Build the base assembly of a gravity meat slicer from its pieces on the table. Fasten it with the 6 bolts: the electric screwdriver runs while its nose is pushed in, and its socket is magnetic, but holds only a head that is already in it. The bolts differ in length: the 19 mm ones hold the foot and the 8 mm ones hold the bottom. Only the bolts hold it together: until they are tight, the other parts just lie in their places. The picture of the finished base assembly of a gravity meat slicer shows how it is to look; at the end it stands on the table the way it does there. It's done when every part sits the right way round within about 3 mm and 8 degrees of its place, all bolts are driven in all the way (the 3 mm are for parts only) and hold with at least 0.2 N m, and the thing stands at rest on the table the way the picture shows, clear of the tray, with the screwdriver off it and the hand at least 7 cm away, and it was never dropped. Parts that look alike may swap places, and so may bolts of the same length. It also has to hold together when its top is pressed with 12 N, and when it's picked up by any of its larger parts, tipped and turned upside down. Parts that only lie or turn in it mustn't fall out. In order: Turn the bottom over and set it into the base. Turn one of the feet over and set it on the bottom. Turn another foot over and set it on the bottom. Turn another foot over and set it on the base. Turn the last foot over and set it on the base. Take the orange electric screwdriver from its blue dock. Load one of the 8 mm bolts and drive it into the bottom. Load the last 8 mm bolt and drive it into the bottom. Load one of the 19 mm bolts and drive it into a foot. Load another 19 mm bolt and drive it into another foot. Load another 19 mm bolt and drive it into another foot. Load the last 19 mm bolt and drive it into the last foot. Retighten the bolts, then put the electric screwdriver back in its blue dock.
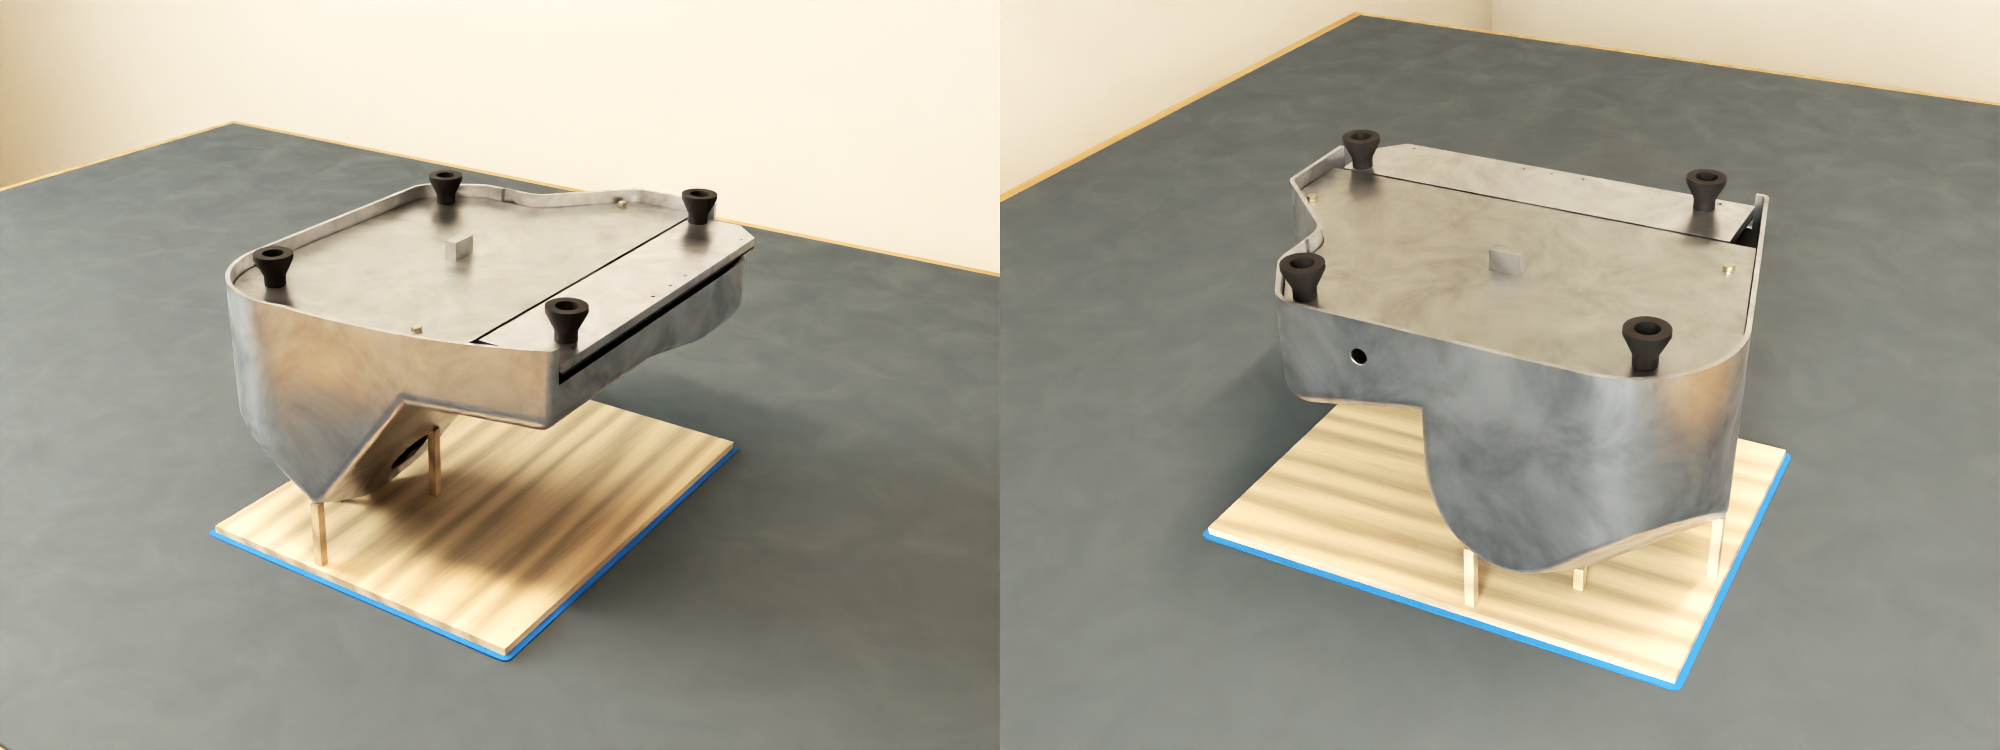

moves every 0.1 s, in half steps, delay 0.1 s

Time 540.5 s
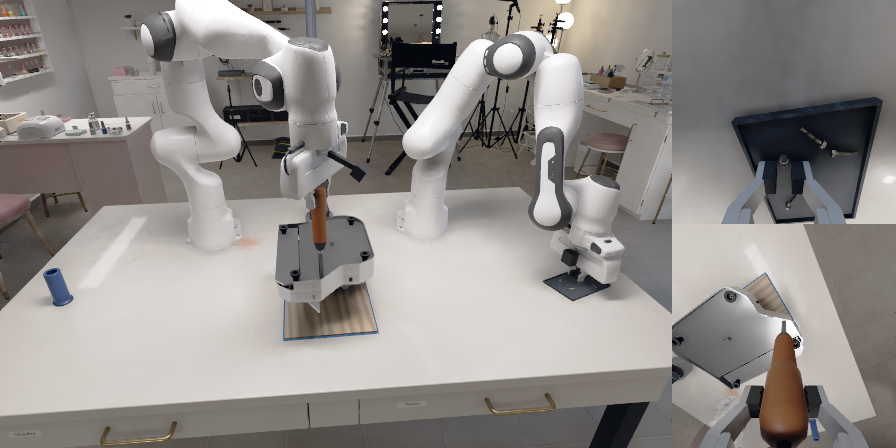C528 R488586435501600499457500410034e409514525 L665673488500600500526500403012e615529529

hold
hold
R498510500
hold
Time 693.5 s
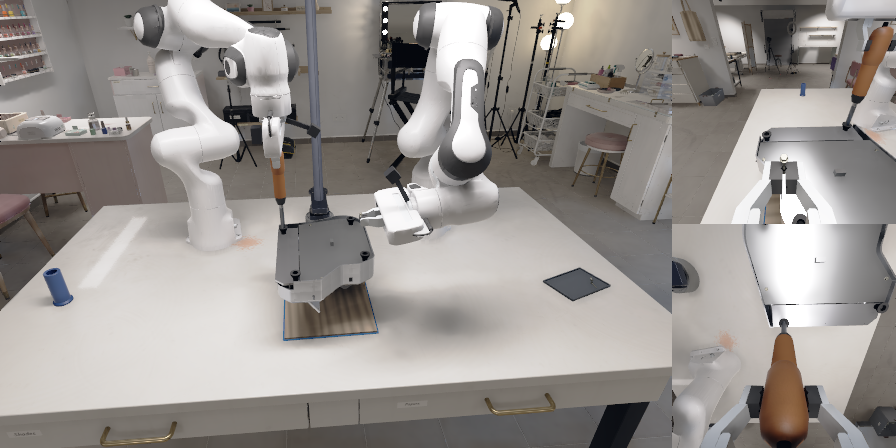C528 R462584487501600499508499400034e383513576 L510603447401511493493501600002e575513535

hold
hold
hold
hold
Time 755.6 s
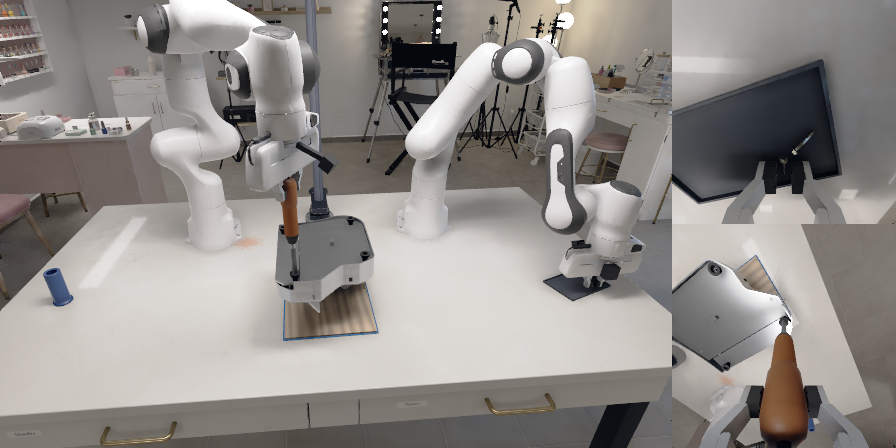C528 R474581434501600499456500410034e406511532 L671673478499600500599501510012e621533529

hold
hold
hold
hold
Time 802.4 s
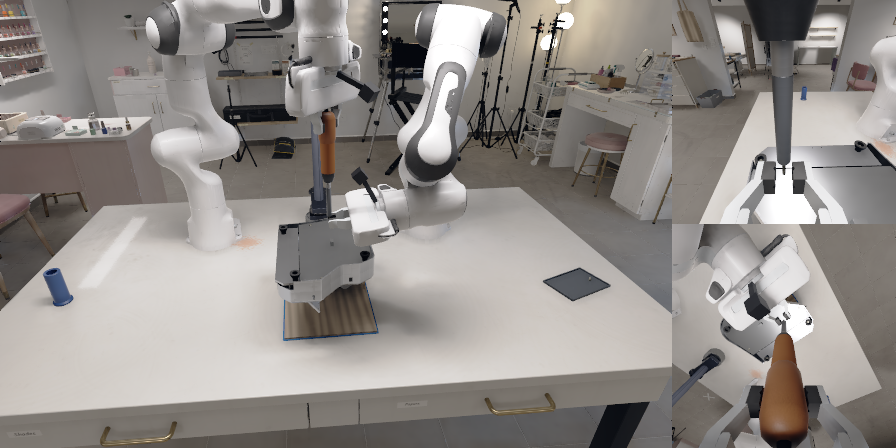C528 R493553447501600499448500415034e410512532 L493603447401511493493501600013e576515531

hold
hold
hold
hold
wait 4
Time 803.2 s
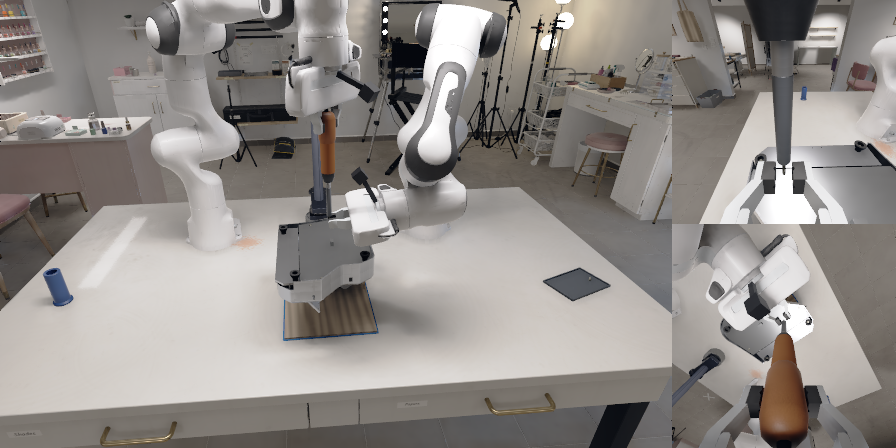C528 R493553447501600499448500415034e410512532 L493603447401511493493501600013e576515531

hold
hold
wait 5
R500490500 L508498501
R500478498 L524498501
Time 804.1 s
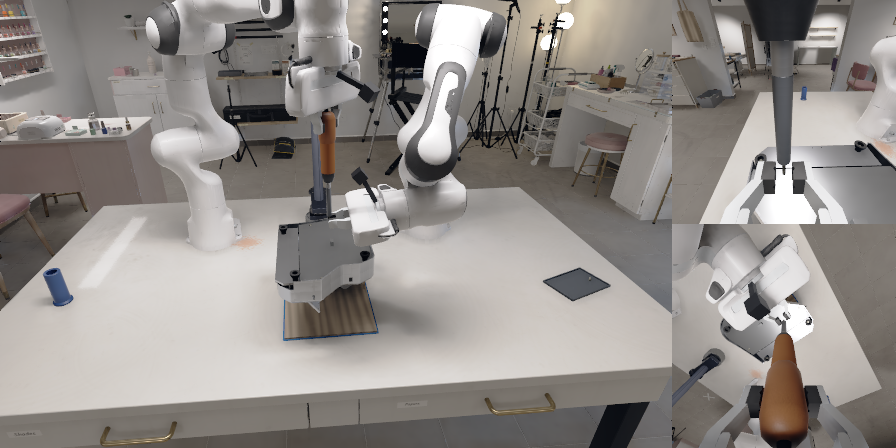C528 R493552447501600499448500415034e410512532 L493603447401511493493501600013e575515531

R506478501 L547500504502500498500
R515490504500498500500 L568506510505500495500
R531514510500494500500 L582514514509498489500
R548542514500492500500 L592524515514498482500
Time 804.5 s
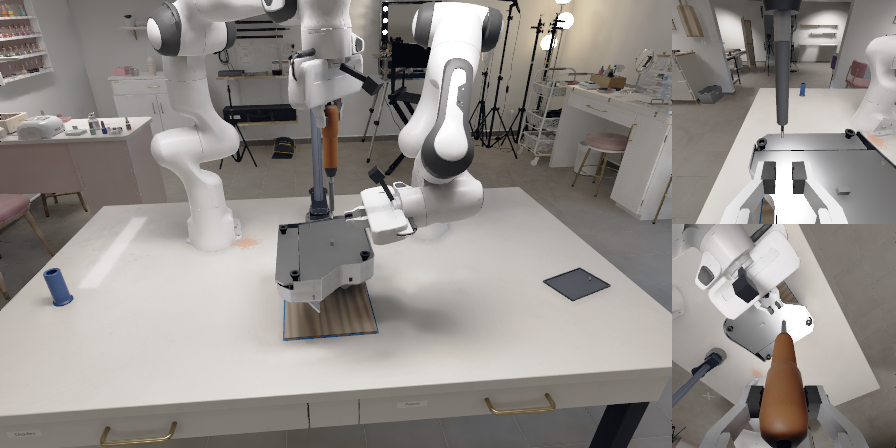C528 R497551447501600499449500414034e411513531 L507604449402515492492498600013e574512537

R561564519500492500500 L595530519518498480500
R561570519500492500500 L597534518517496478500
R555562518500492498500 L595536519517496476500
R546554515500492498500 L597538520517496476500
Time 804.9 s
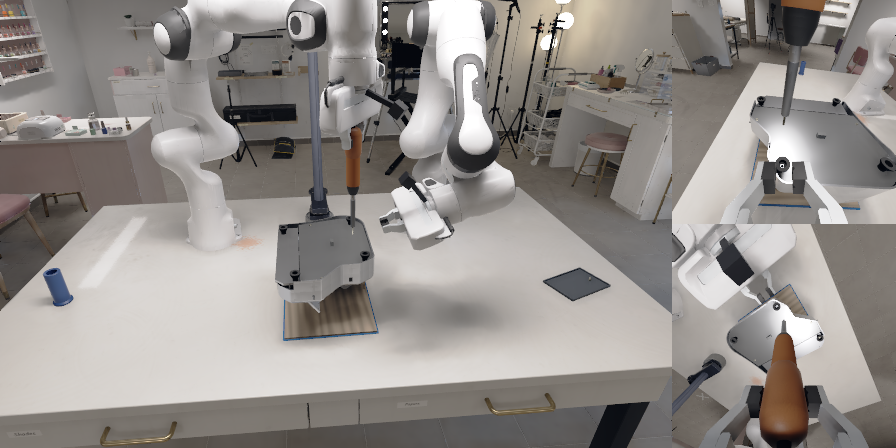C528 R509565452501600500455500411034e416515527 L527611453406532492487486598013e572511543

R529544509 L597536522517496478500
R512532503500498500500 L597534520515494478500
R502518500 L595534521515494476500
R498506500 L597536518515492476500
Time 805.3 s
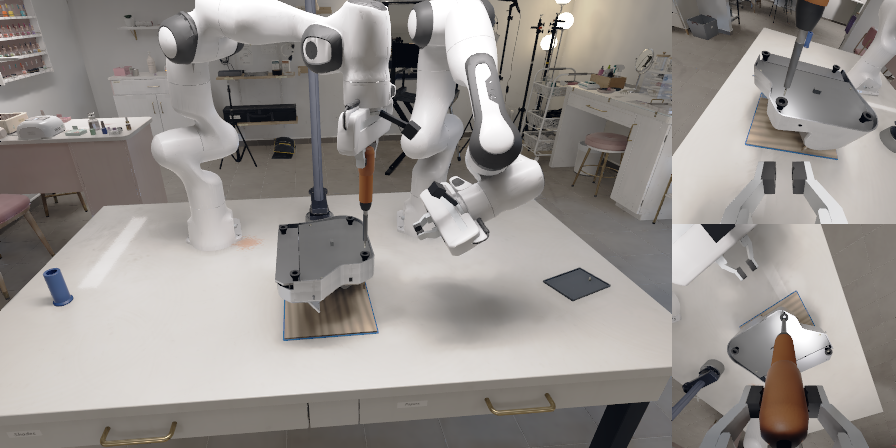C528 R513573453501600500457500410034e418516526 L548618458412548493480477595013e573510545

L599536518515492476504
L601534520515492476500
R500498500 L599532522515492476500
L600534524515490476500
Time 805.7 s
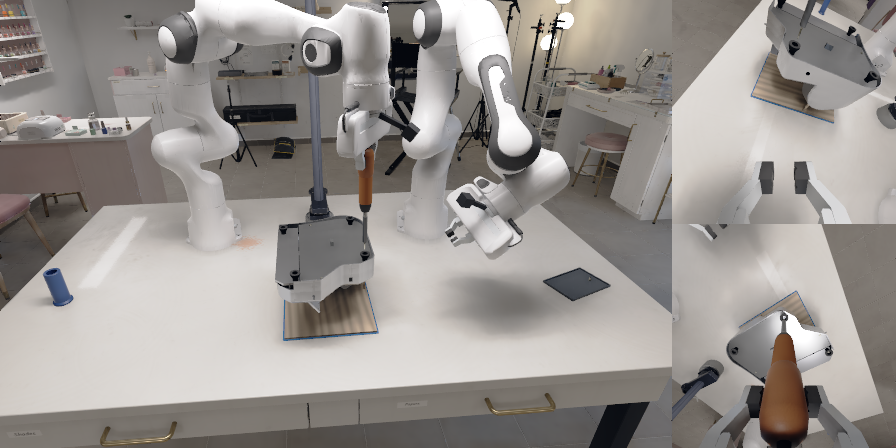C528 R513573453501600500457500410034e417515526 L570625462422562494469471591017e576510545

L597534522515488474497
L595534523513488474500
L595534521513490476507
L597534518513488476500
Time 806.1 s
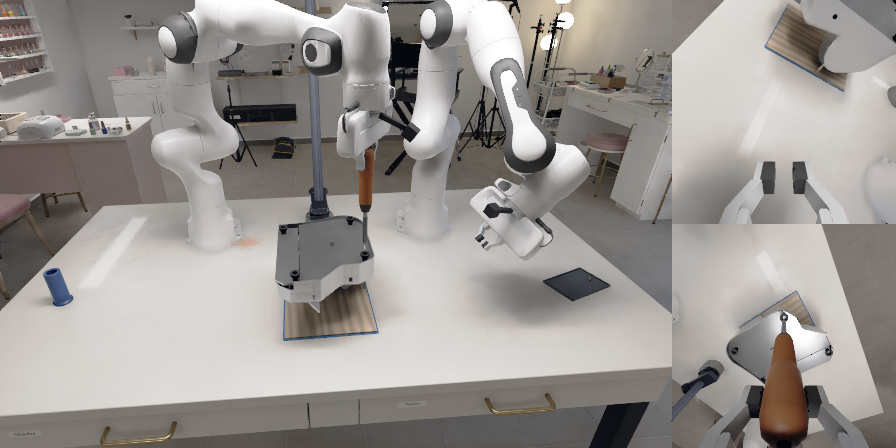C528 R513573453501600500457500410034e417515526 L588632467433574494458468585014e579510545

L597532518511488474500
L597530520511488474500
L597532520511486474500
L595534521511486474500
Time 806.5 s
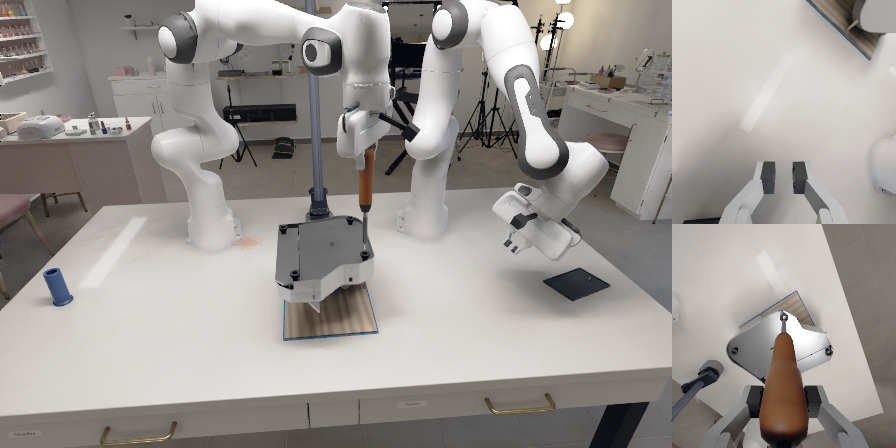C528 R513573453501600499457500410034e417515526 L611639472449586496443470577014e587512543

L597536520509486475500e544510497
L597536520507486475500
L599534520507484475500
L599534520507484475500
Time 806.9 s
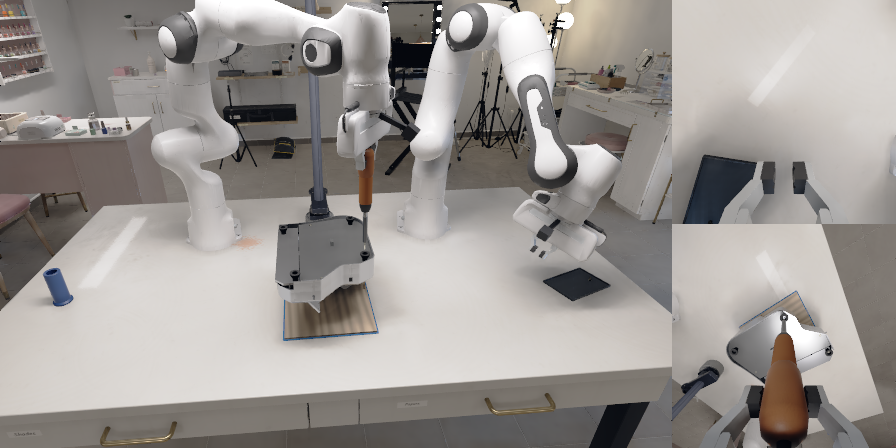C528 R513573453501600499457500410034e417515526 L632646477465594497431476568014e597514542

L599534520507484475504
L597534522505484475500
L597534522505484475500
L599534520505484475497
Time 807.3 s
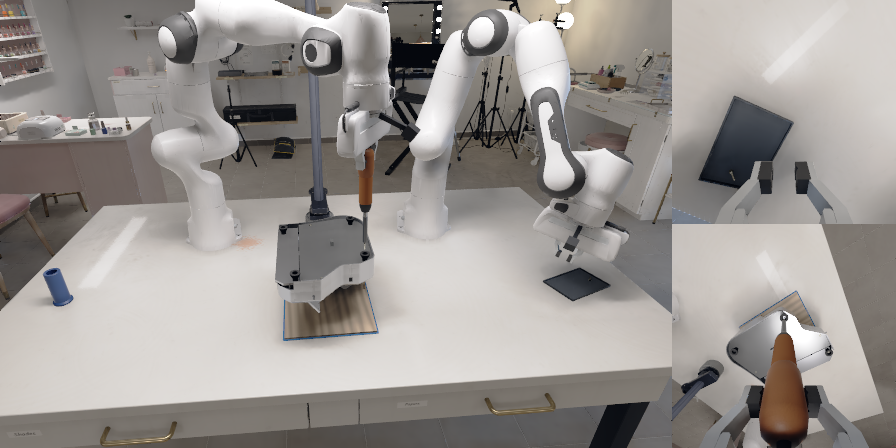C528 R513573453501600499457500410034e417515526 L653654482481598498420486558018e606519540

L593532517503486475500
L585528518501486478500
L568522514502490482500
L550516510500492486500
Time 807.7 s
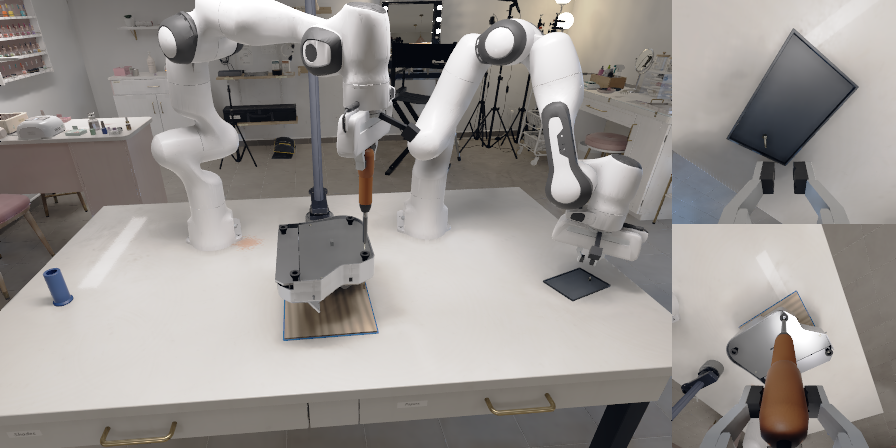C528 R513573453501600499457500410034e417515526 L671659486496600499413497549015e613524537

L529510503501496490500e514510496
hold
L502502500
hold
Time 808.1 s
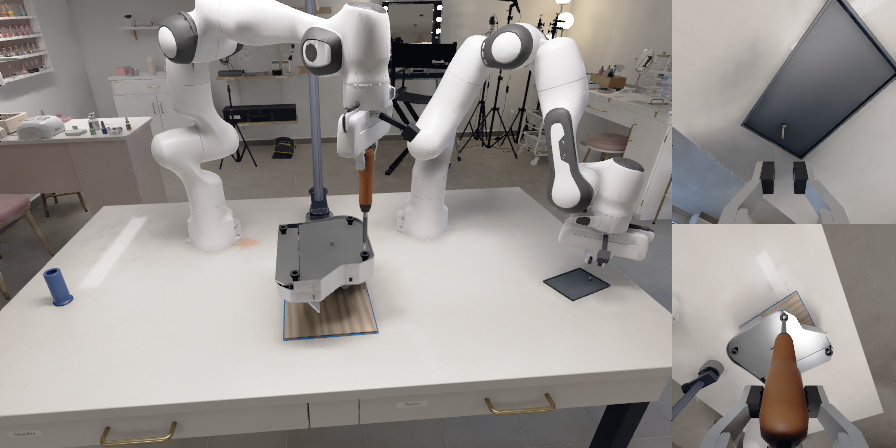C528 R513573453501600500457500410034e417516526 L675661487500600500412500548015e615525537

hold
hold
hold
hold
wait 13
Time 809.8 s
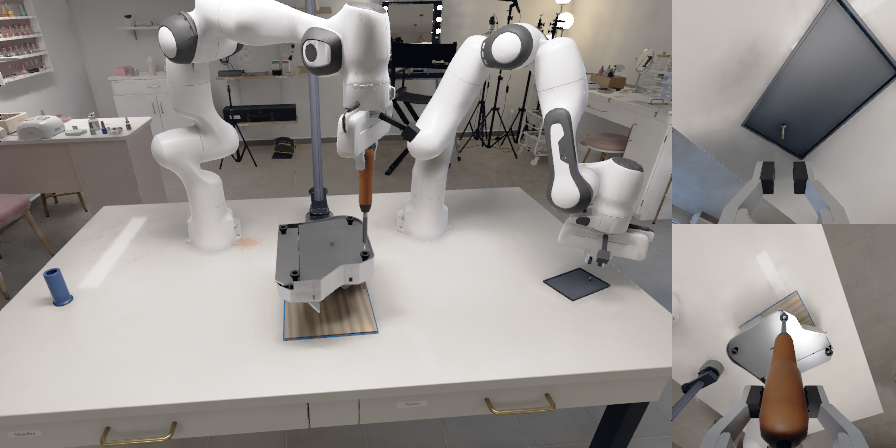C528 R513573453501600500457500410034e417515526 L675661487500600500412500548015e615525537

hold
hold
hold
hold
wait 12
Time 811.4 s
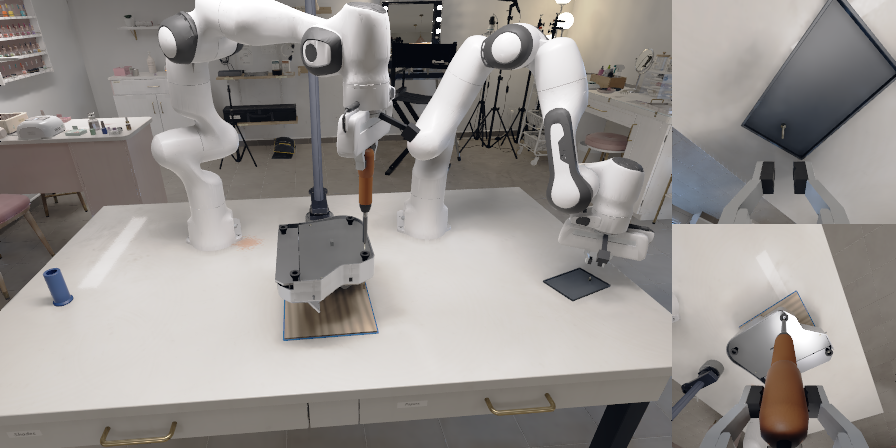C528 R513573453501600500457500410034e417515526 L675661487500600500412500548015e615525537

hold
hold
hold
hold
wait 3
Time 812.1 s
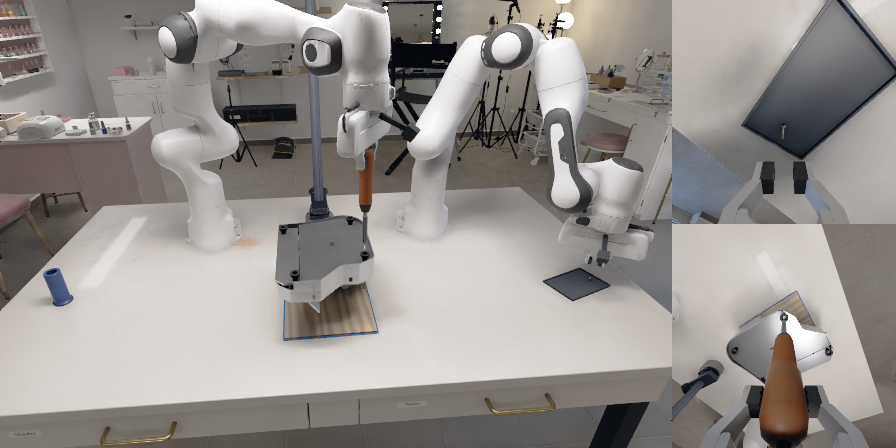C528 R513573453501600500457500410034e417515526 L675661487500600500412500548015e615525537

hold
hold
hold
hold
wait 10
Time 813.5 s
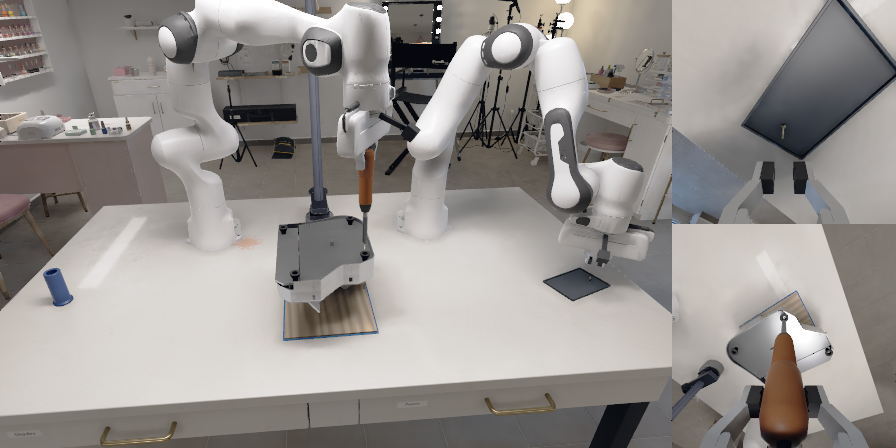C528 R513573453501600500457500410034e417515526 L675661487500600500412500548015e615525537

hold
hold
hold
hold
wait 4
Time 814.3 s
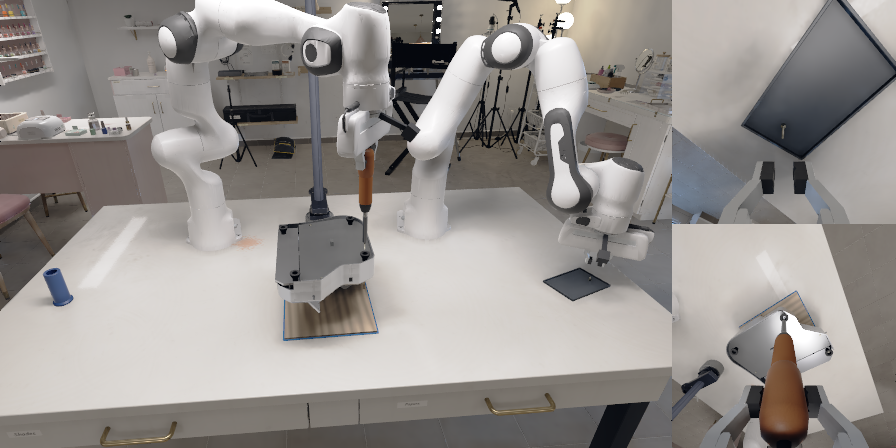C528 R513573453501600500457500410034e417515526 L675661487500600500412500548015e615525537

hold
hold
hold
hold
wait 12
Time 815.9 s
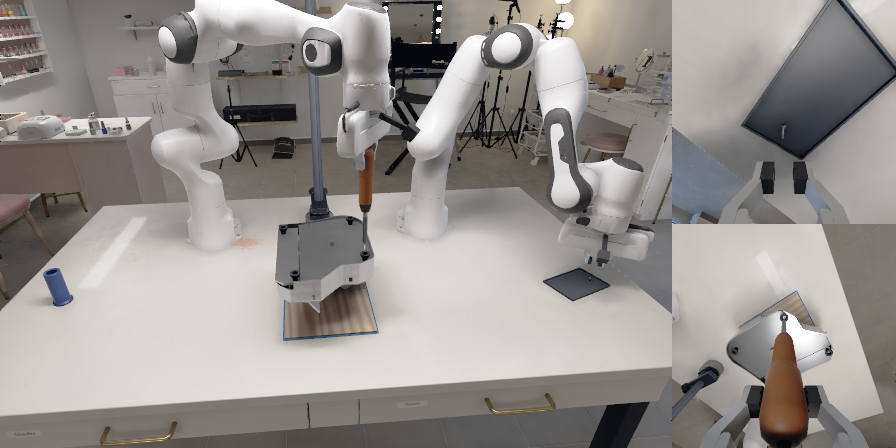C528 R513573453501600500457500410034e417515526 L675661487500600500412500548015e615525537

hold
hold
hold
hold
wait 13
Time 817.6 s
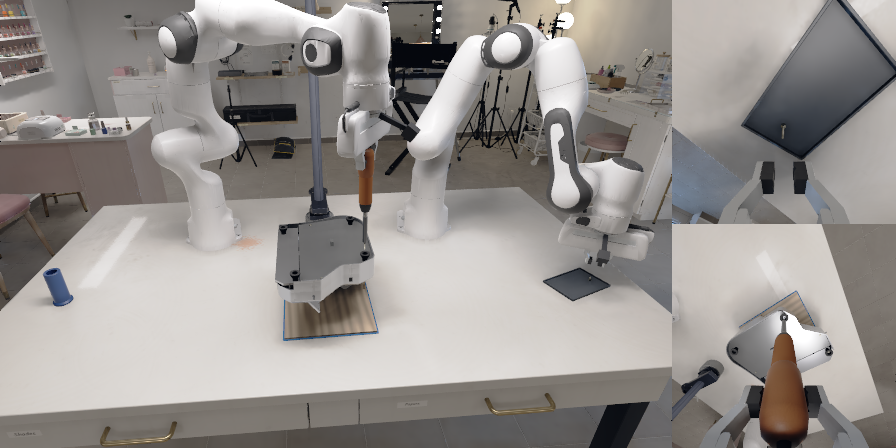C528 R513573453501600500457500410034e417515526 L675661487500600500412500548015e615525537

hold
hold
hold
hold
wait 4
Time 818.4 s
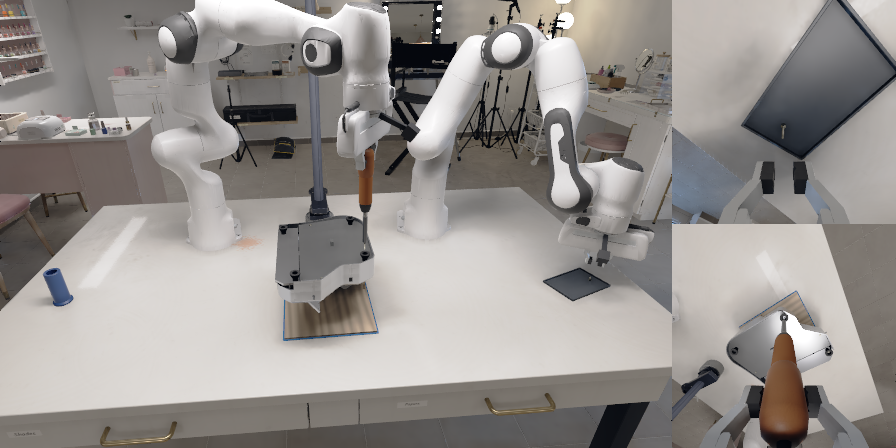C528 R513573453501600500457500410034e417515526 L675661487500600500412500548015e615525537

hold
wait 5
L500500500500500500496
R500504500 L500506498
R500510500 L497514494500502500495
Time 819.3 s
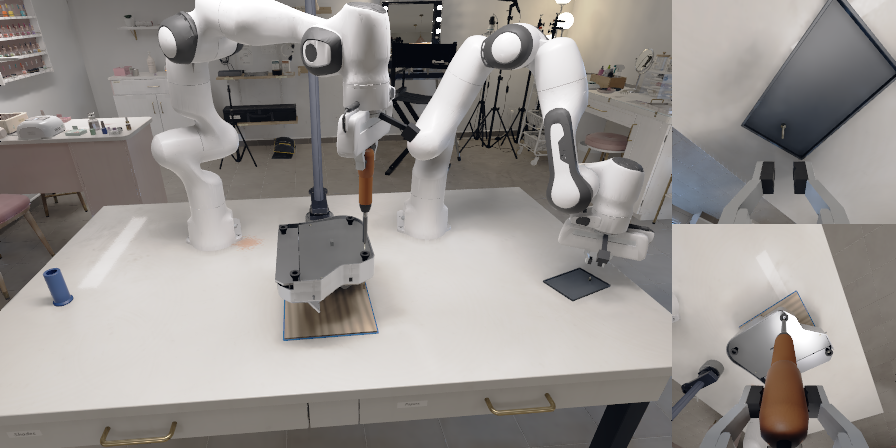C528 R513573453501600499457500410034e417515526 L675661487500600500412500548011e615525537

R500516500 L497524490500504500500
R502516498 L496528486498506500495
R502512500 L497528490500506500500
R500508500 L497522492500504500500
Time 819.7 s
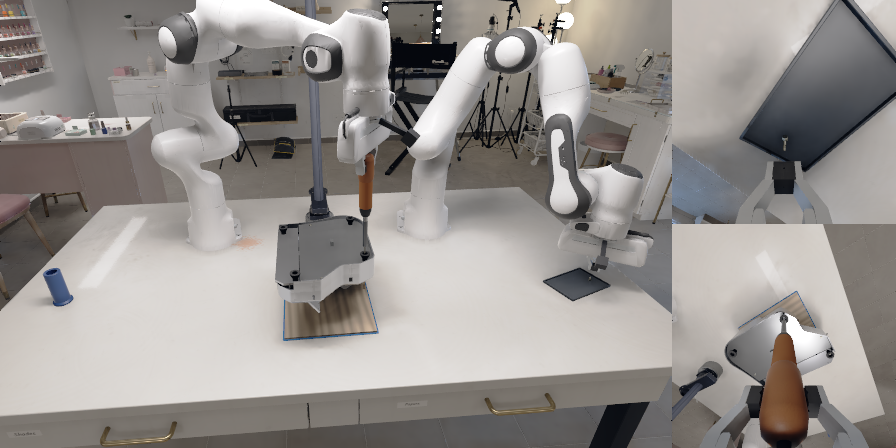C528 R513577453501600500457500410034e418516526 L674666484500600499414500551000e618529534

R500502502 L500518496
R500502500 L500518498
R502502500 L500514500
L500510500
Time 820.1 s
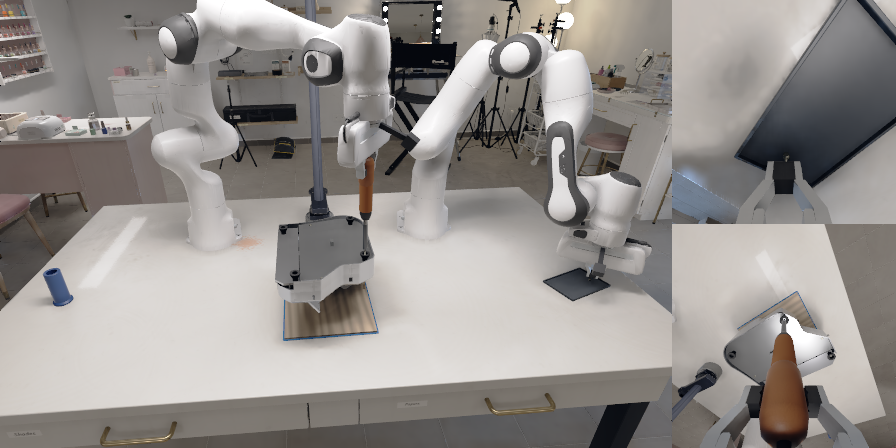C528 R513578453501600499457500410034e418516526 L674670484500600500414500552000e620531532

R500500500 L500504500
L498504500
L498502498
L496502498
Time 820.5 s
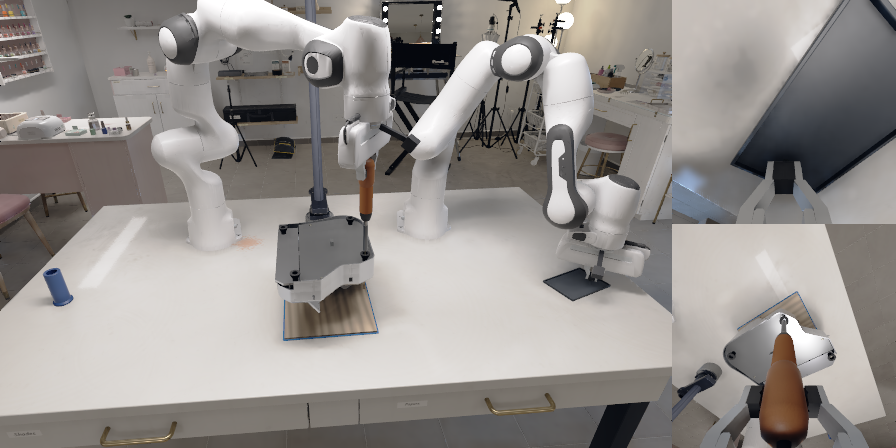C528 R513579453501600500457500410034e418516526 L674671484500600499414501552000e621531532

L492502497e493500491
L489502495
L487502495
L492502499
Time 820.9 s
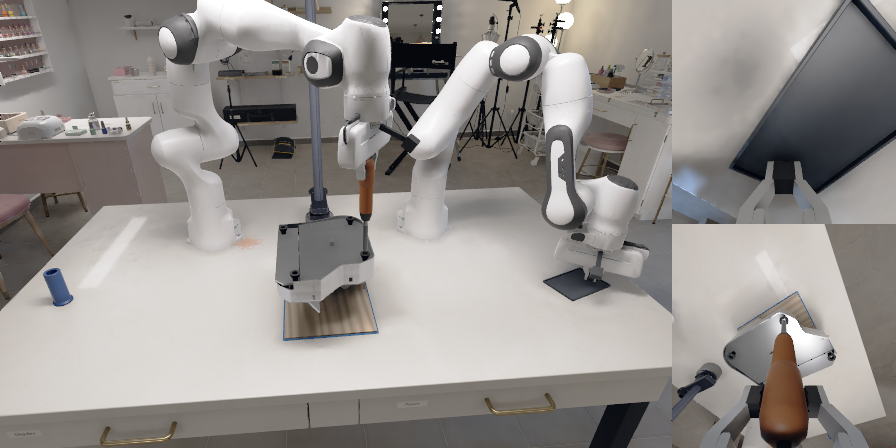C528 R513579453501600500457500410034e418516526 L672671483500600499414501552000e619531531

hold
L498498500
L500494504
L505488507500500500516
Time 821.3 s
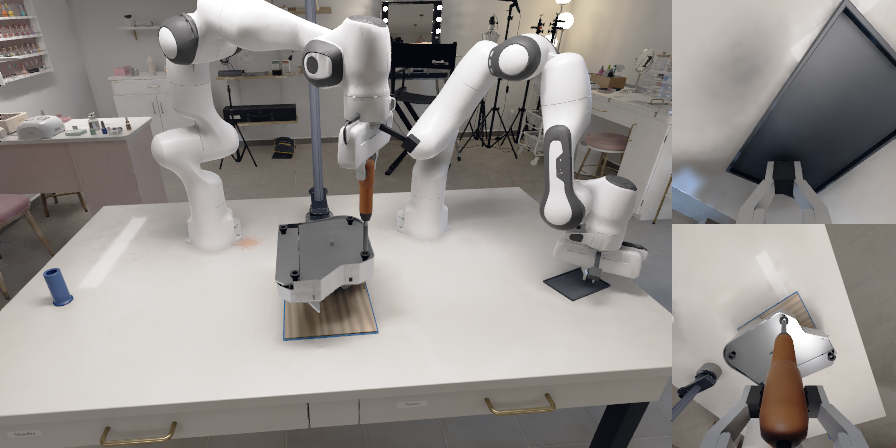C528 R513579453501600500457500410034e418516526 L671671483500600499414500552000e619530531

L512482515
L514478518
L512484515
hold
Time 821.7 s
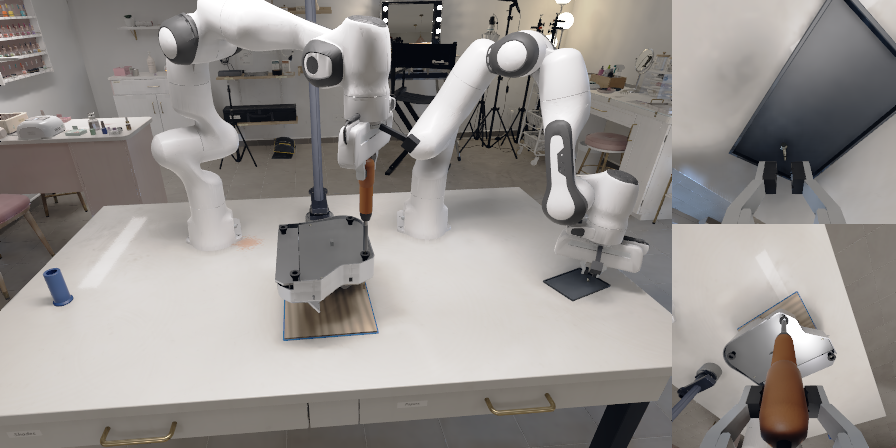C528 R513579453501600500457500410034e418516526 L673667486500600499414501552016e618528534

L500500500
hold
hold
hold
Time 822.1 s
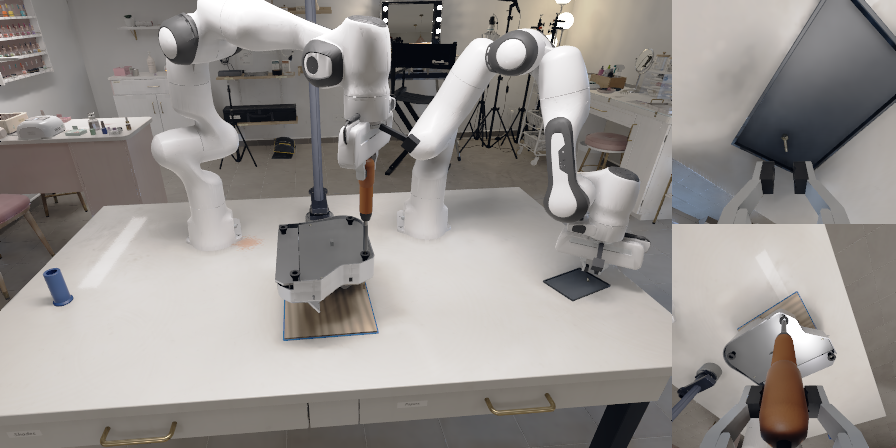C528 R513579453501600500457500410034e418516526 L674667486500600499414500552016e618528534

hold
hold
hold
hold
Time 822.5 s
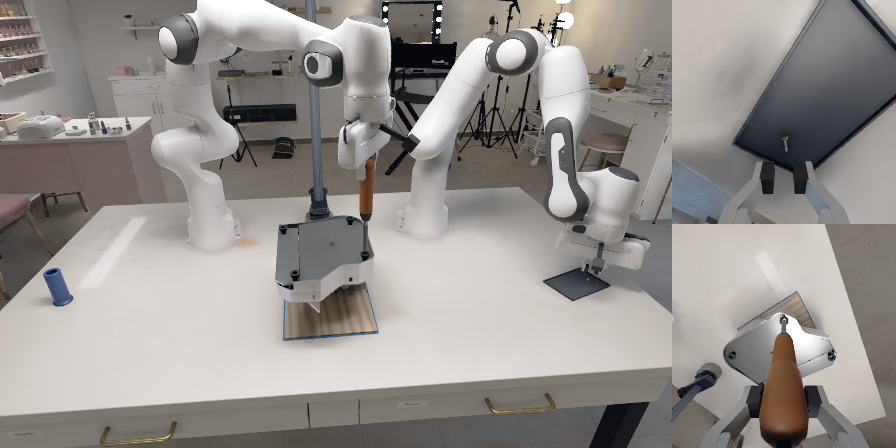C528 R513579453501600500457500410034e418516526 L674667486500600499414500552016e618528534

hold
hold
hold
hold
